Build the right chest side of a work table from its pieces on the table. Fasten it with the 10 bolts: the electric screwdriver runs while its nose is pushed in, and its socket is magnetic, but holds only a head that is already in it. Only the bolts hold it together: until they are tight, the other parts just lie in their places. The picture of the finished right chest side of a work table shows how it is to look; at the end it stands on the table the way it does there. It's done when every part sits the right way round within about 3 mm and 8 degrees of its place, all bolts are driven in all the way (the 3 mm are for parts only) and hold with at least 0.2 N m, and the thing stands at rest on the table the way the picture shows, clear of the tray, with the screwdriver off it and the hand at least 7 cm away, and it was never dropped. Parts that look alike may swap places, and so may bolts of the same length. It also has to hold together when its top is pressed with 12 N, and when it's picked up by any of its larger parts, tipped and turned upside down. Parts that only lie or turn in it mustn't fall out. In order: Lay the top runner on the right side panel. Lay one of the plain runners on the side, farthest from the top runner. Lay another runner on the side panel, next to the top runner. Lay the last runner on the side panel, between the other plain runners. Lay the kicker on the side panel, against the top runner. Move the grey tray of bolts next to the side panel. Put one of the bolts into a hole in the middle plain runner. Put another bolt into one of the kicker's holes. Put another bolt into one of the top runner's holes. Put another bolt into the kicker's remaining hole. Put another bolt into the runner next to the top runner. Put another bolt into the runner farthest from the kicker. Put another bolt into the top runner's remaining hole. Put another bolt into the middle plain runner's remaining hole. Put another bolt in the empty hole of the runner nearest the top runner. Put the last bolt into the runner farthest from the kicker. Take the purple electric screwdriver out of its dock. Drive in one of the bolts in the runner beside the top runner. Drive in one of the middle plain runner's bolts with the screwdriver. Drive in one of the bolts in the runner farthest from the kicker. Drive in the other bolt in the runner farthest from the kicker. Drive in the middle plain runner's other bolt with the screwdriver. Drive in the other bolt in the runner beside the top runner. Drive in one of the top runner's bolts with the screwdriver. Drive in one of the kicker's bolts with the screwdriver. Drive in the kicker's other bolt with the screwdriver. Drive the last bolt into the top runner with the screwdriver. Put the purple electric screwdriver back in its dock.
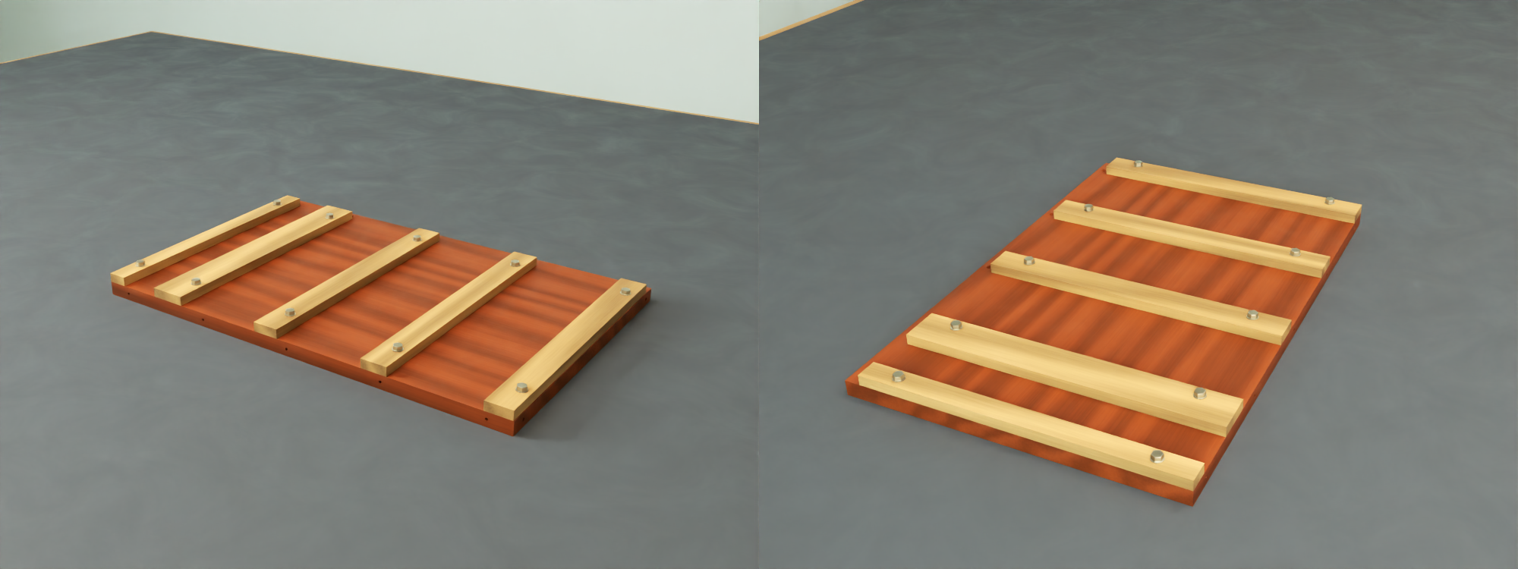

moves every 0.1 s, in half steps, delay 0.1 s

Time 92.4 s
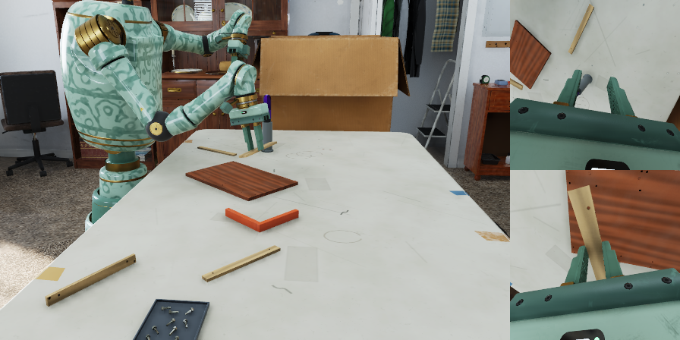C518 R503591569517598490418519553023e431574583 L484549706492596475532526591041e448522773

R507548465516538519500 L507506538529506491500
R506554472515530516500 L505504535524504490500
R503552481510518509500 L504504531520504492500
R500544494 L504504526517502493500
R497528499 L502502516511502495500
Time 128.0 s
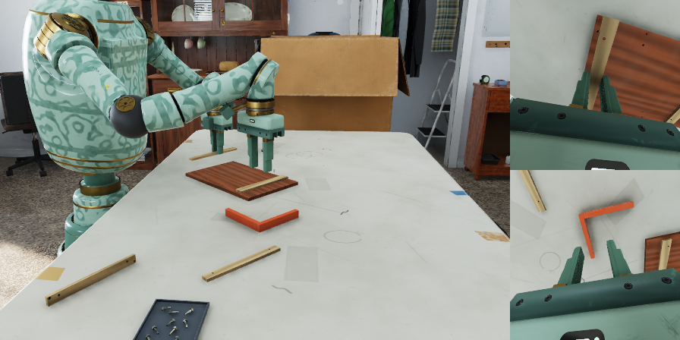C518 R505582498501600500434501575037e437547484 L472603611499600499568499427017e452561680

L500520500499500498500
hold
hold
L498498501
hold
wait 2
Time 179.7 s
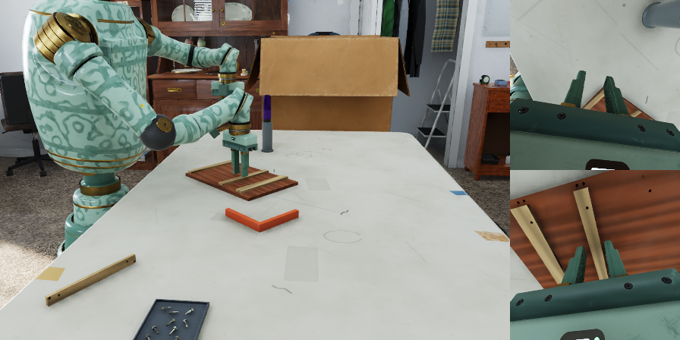C518 R490609576501600500434500575029e441565525 L480581654501600498593498463030e439530715

R468450437500496500500
R461472421498496501500
R456490414499496503500
R451498410499496503500e456502414
R448498409
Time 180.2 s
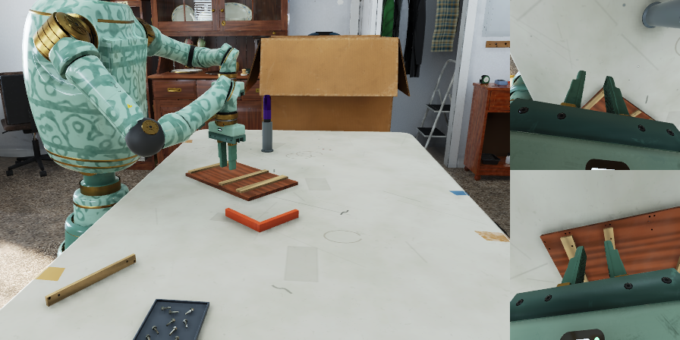C518 R480600558502600500432501573029e438564507 L480581654501600498593498463030e439530715

R451498410499496503500
R451500410e441494423
R449502411501496502500
R449504411
R449502411498496501500e425484433
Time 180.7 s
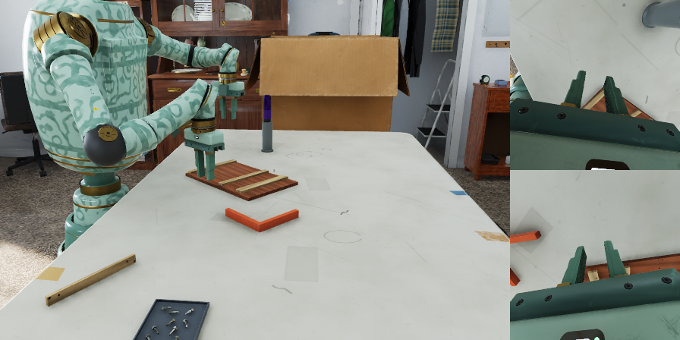C518 R467600534502600501429501571029e421563485 L480581654501600498593498463030e439530715

R451500412498496501500
R452498414498496501500
R453496411e419462444
R452498409499496503500
R451500410
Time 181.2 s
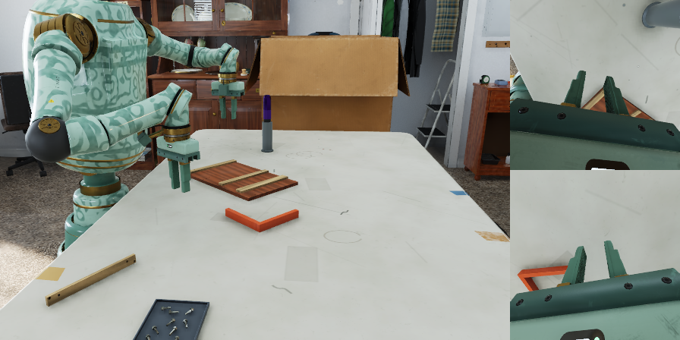C518 R454600510502600500427501569029e399556468 L480581654501600498593498462030e439530715

R452500409500496500500e417434456
R453498411
R453498416498498501500e430422470
R454498419498496501500e425460491
R455498417e417496514
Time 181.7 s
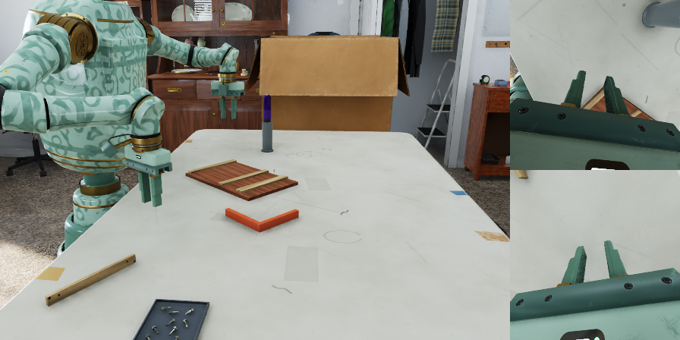C518 R441599487502600500425501566029e378537457 L480581654501600498593498463030e439530715

R454500413498496501500
R452498409e428518529
R451500410499498503500
R451502410499498503500
R449504413498496501500
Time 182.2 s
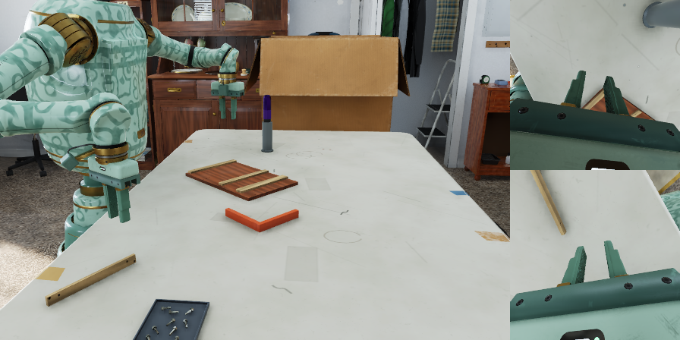C518 R429599464502600501423501563029e357539464 L480581654501600498593498462030e439530715

R448504413
R448504413499498503500e475516523
R452508418499498503500
R461516430
R473530455500498500500
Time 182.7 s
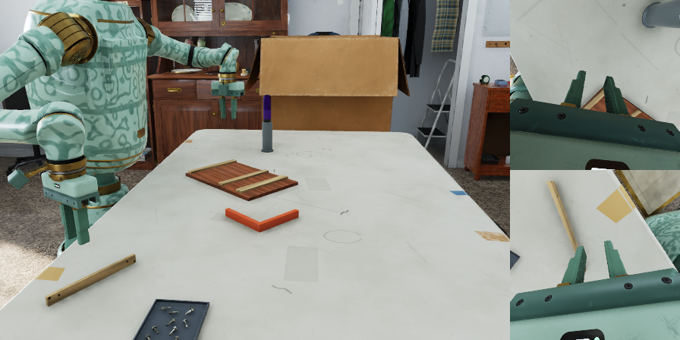C518 R415600441502600500421501561029e349543470 L480581654501600498593498463030e439530715

R485538480
R493528494
hold
hold
hold
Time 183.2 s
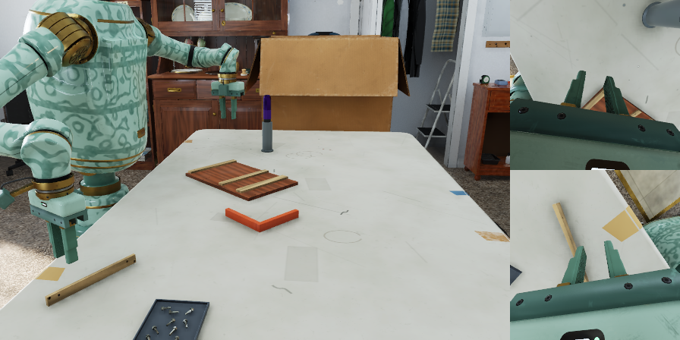C518 R412606436502600500420501560029e349546472 L480581654501600498593498462030e439530715

hold
hold
hold
hold
hold
hold
R500500500
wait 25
R505504496498500501494
R525516481
R540526471501502502500
R541530468
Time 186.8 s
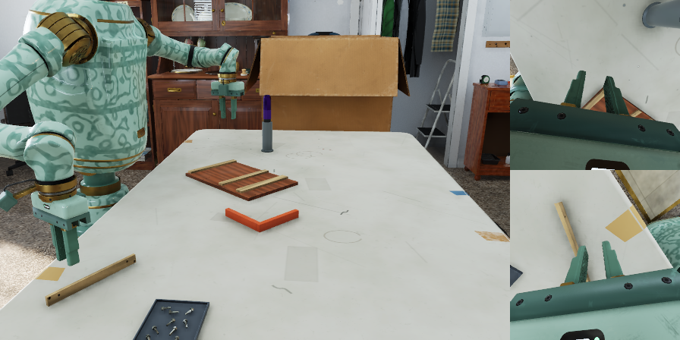C518 R415608434501600500420501560023e352547471 L480581654501600498593498463030e439530715

R531528475
R514522488
R503518497497500499500
R500514500
R500508500500500500476
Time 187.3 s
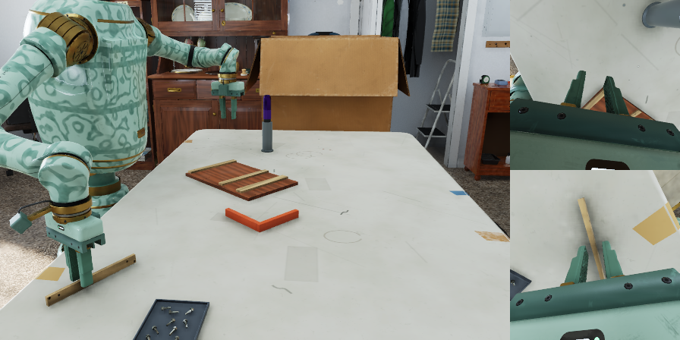C518 R421615429501600500421501561023e361549467 L480581654501600498593498462030e439530715

hold
R500500500
hold
hold
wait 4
Re495460478
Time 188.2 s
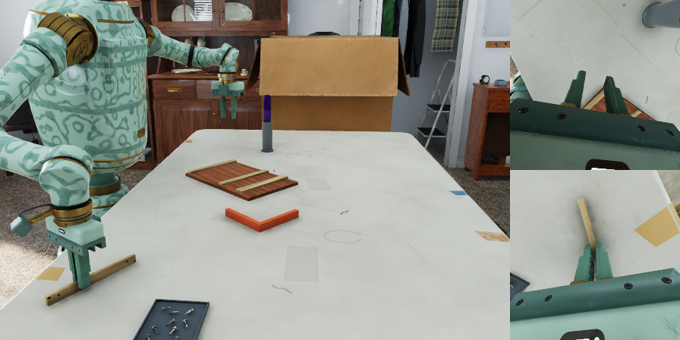C518 R421616429501600500421500561005e361549468 L480581654501600498593498462030e439530715

R500496500
R500478500
R500456500
R498438501
R498432501
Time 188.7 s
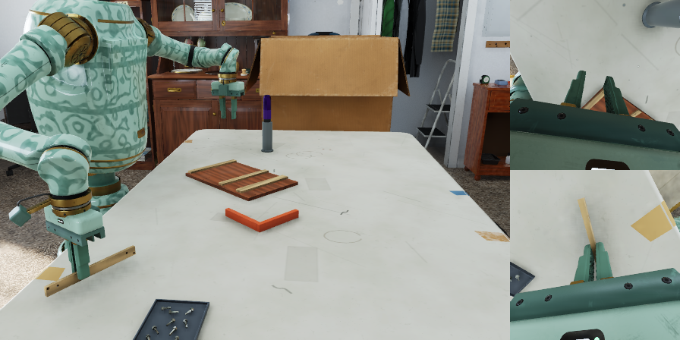C518 R421609429501600500421501561005e359542464 L480581654501600498593498462030e439530715

R497438499
R499450498
R500472500500500500500
R500490500
hold
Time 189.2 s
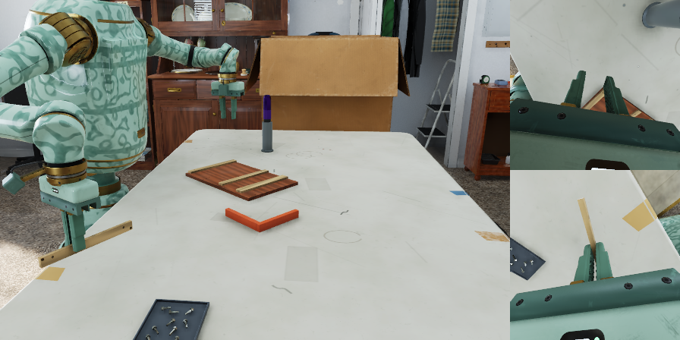C518 R421597429501600500421501561005e357536463 L480581654501600498593498463030e439530715

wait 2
B500498500
B500494500
B500487500
B500481500
B500475500
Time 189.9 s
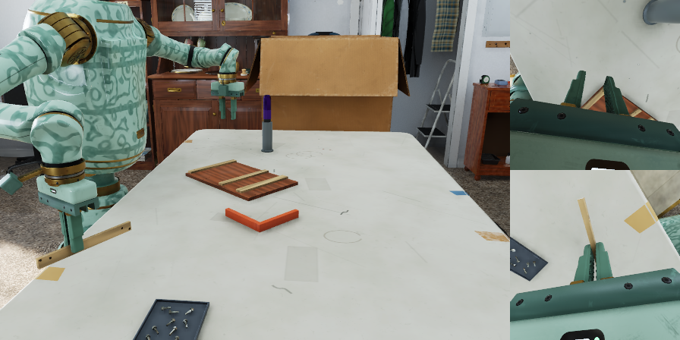C518 R421597427501600499421501561005e357536460 L479581652501600497593498462030e438530712

B500469500
B500464500
B500459500
B500454500
B500451500
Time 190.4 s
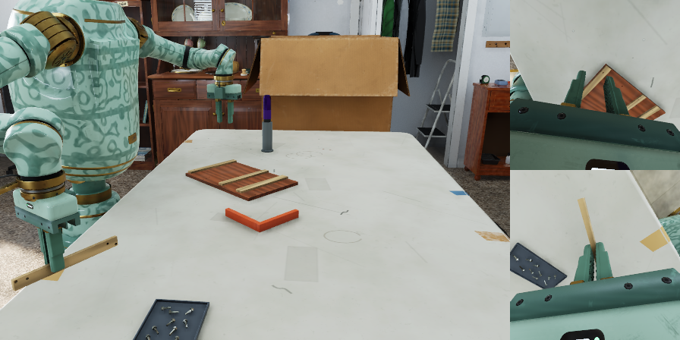C518 R419597409501600499421501561005e355536442 L477581634501600498593498462030e436530695

B500449500
B500446500
B500445500
B500444500
B500444500
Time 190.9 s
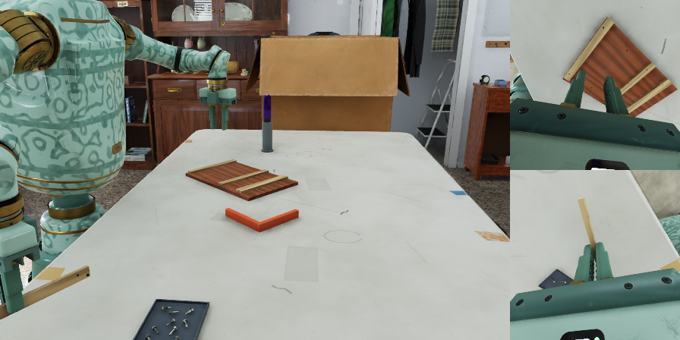C518 R415597381501600500421501561005e351536414 L474581606501600498593498462030e433530667

B500446500
B500448500
B500450500
B500453500
B500457500
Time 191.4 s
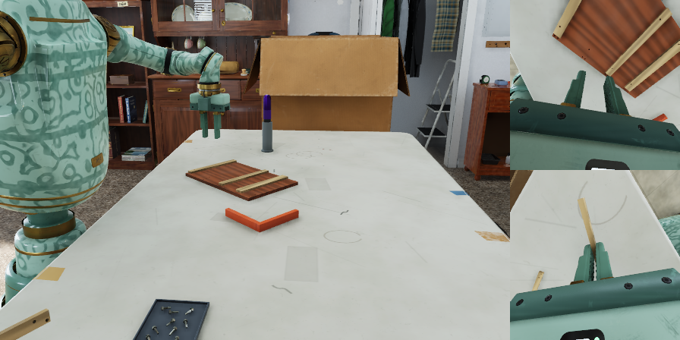C518 R412597352501600500421501561005e348536385 L470581577501600498593498462030e429530638

B500462500
B500467500
B500473500
B500479500
B500485500
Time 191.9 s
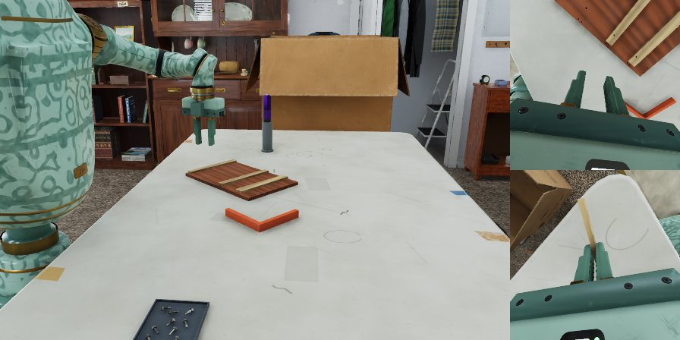C518 R409597332501600500421501561005e345536366 L468581557501600498593498463030e427530619

B500491500
hold
hold
hold
hold
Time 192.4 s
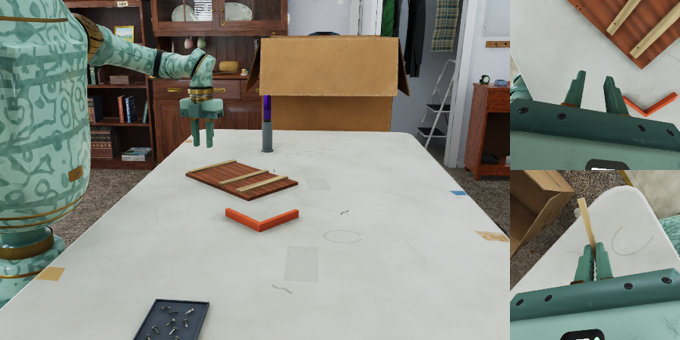C518 R409597328501600500421501561005e345536362 L467581553501600498593498462030e426530614

hold
hold
hold
hold
hold
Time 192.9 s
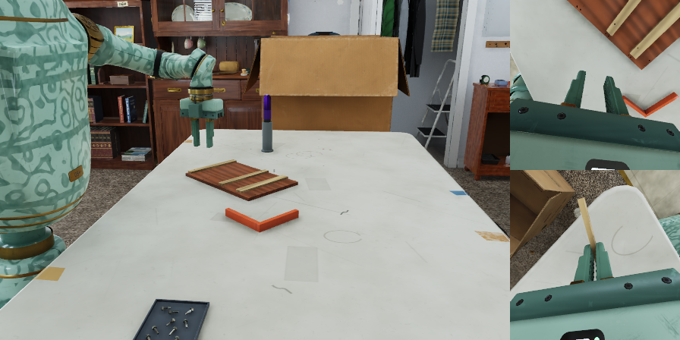C518 R409597328501600500421501561005e345536362 L467581553501600498593498463030e426530614

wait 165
L500500500500500500510
R499498520504508505500 L501496493499504498500
R500496548510518513500 L501492482498510494500
R500494575516528519500 L504488472497516493500
R501490592524534523500 L505486465496522491500
